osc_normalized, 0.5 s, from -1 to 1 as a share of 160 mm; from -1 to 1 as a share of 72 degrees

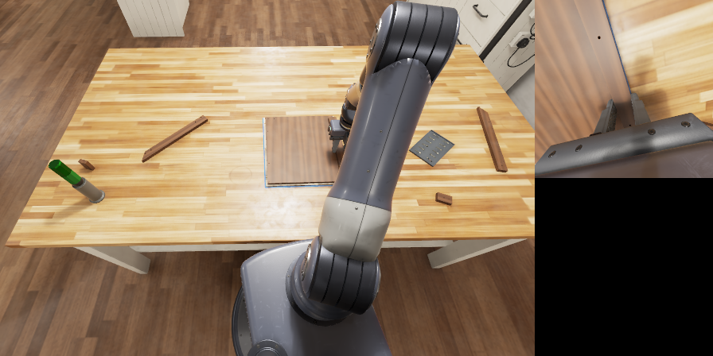R 476 -227 789, 0 0 -100, -18 -98 0, 28. Base. Camera 7 138 1481, 50 -11 -86, -22 -98 0

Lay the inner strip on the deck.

[-0.002, 0.001, 0.016, 0.000, 0.002, -0.002, 0.27, 0.000, 0.000, 0.000]
